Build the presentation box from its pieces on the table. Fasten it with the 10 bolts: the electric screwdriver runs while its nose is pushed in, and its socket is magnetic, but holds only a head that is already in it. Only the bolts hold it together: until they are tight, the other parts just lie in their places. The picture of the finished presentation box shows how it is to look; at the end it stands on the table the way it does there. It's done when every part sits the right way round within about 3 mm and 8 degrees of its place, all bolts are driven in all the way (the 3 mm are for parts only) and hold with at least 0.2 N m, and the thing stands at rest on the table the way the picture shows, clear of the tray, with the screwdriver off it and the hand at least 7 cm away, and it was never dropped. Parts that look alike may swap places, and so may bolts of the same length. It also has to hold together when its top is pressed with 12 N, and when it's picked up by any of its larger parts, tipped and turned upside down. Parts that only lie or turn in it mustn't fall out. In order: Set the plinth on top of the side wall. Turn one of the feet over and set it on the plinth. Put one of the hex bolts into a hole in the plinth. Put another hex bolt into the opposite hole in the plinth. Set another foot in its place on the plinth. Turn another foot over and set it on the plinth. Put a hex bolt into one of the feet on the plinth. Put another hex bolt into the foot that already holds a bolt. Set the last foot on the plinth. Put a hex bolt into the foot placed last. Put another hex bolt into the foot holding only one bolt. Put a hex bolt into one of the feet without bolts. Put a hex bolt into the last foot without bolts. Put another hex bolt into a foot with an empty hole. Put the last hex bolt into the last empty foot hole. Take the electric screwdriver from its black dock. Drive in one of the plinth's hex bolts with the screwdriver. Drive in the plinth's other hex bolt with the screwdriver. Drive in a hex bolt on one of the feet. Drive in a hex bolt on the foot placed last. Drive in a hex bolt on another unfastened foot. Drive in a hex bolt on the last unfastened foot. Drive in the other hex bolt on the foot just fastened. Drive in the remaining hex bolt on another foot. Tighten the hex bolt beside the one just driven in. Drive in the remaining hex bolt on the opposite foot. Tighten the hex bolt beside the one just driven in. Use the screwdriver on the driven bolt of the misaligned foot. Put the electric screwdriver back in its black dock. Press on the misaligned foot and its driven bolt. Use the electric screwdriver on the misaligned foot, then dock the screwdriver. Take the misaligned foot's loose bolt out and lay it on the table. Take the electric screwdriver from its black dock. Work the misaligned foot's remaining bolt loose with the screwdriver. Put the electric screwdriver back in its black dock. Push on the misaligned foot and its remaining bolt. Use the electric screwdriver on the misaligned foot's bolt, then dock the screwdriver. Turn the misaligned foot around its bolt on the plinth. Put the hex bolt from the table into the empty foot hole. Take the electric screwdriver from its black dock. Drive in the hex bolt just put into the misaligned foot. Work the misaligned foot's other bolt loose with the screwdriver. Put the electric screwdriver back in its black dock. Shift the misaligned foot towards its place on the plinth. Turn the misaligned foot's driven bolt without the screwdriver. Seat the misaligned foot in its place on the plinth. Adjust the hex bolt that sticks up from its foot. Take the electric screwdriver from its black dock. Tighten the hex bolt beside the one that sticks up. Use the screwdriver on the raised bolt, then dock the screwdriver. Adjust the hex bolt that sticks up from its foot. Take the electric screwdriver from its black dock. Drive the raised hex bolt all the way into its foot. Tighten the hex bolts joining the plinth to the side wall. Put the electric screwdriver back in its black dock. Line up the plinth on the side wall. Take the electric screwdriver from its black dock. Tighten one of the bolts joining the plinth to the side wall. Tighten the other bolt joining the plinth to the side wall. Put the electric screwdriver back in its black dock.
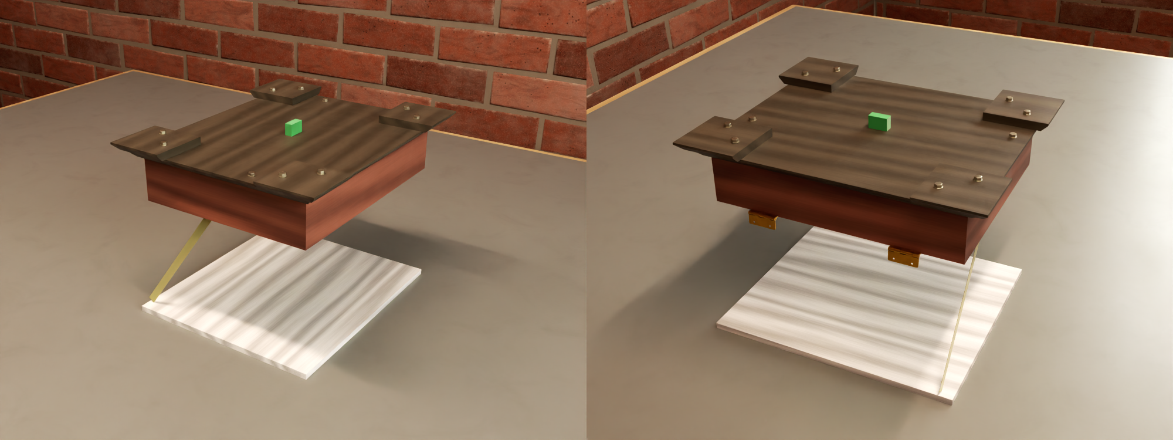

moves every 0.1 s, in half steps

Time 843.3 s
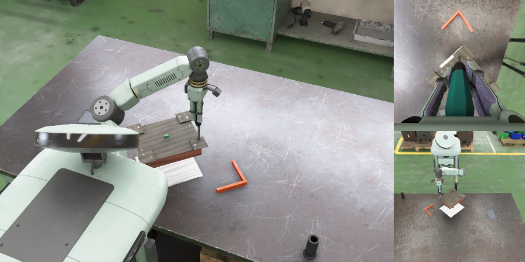C544 R496776565499600499457499410027e418752541

R500498500502612500500e495492495
R500498502500614500500e500502500
R500498502500614500500e500500500
R500498502502612500500e498502500
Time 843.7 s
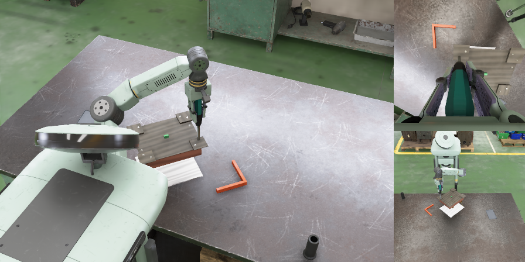C544 R496776565500600499409500459027e418752541

R500498500502612500500e495496497
R500498500502612500500e498498498
R500498500502614500500e500504502
R500498500502614500500e498500500
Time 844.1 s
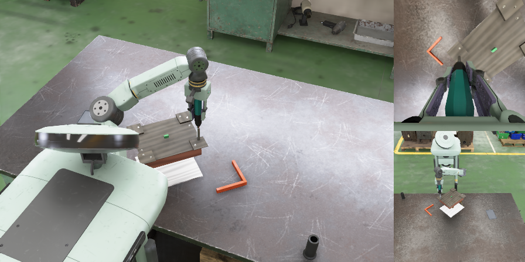C544 R496776565500600500412500547027e417752541

R500498502502612500500
R500498500502594500500e503514508
R500498500500556500500
hold
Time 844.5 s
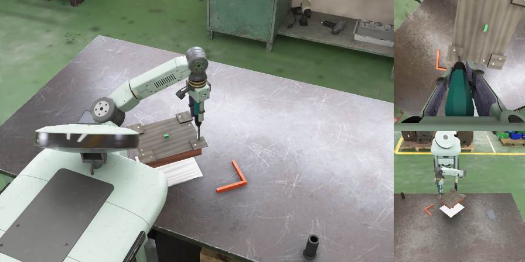C544 R496776565501600500448501586027e418754542

R500498500502502500500
hold
hold
R500500502500500500500
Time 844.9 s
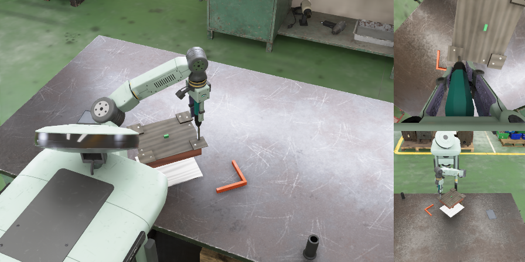C544 R496776565501600500448500586027e418755542

R500508500
R500514500
R500504500
R500492502
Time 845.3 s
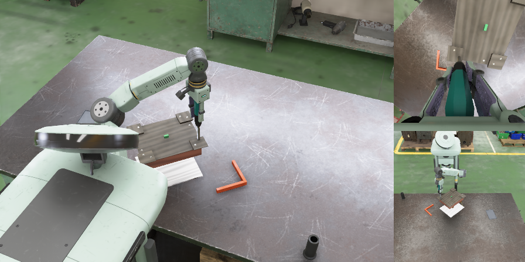C544 R496776565501600500448500586027e418755542

hold
R500498500
hold
R500502500
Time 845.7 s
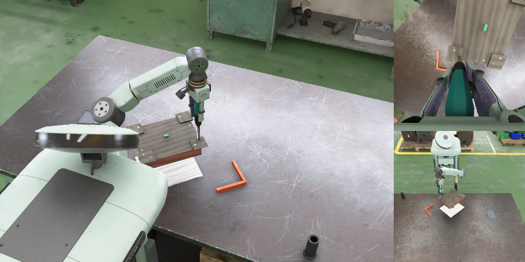C544 R496776565501600500449500586027e418755542

R500510500
R500514500
R500504502
R500492502
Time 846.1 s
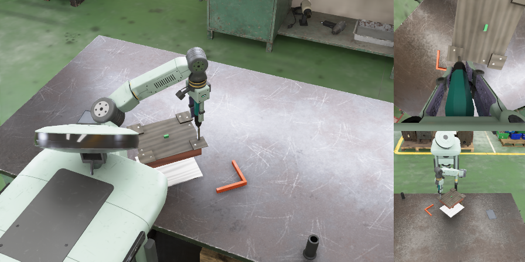C544 R496776565501600500448501585027e418755542

hold
R500498500
hold
R500500500
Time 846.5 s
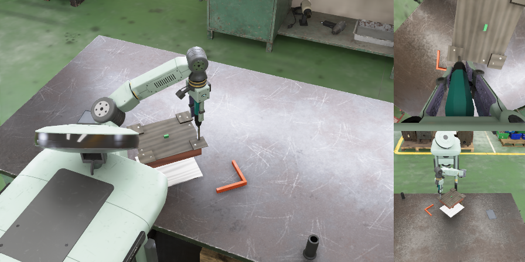C544 R496776565501600500448500586027e418755542

R500512500
R500518500
R500504500
R500490502
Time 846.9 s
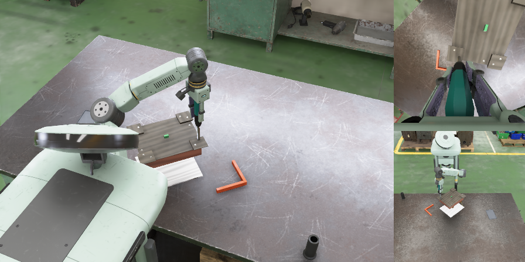C544 R496777565501600500447500585027e418755542

hold
hold
hold
R500502500
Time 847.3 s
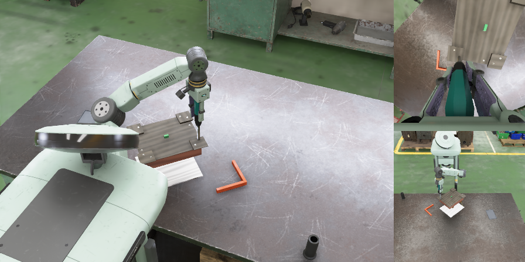C544 R496776565501600500448501586027e418755542

R500512500
R500518500
R500506500
R500490502
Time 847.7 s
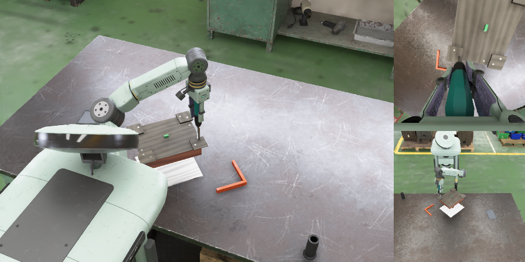C544 R496776565501600500448500585027e418755542

hold
hold
hold
hold
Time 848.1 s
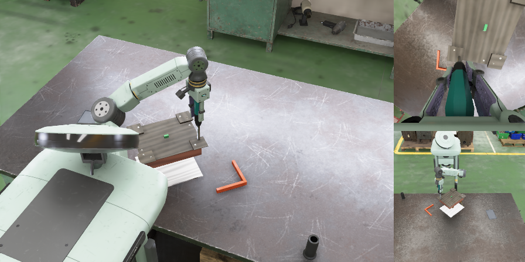C544 R496776565501600500449501586027e418755542

hold
hold
hold
R500496500
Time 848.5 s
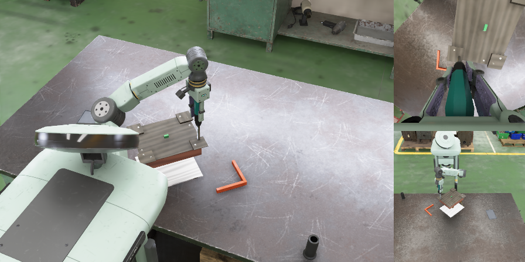C544 R496776565501600500448501586027e418755542

R500492500
R500490500
R500486498
hold
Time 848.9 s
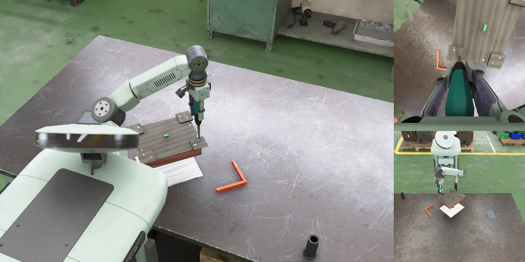C544 R496775565501600500448500586027e418754542

hold
hold
R500498500
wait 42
R500494500500498500500
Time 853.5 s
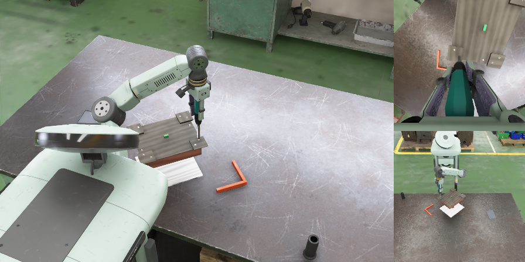C544 R496774565501600500448500586027e419754542

R500490500500490500500
R500486498500468500500
R500486498500444500500
R500490498500418500500e493466481
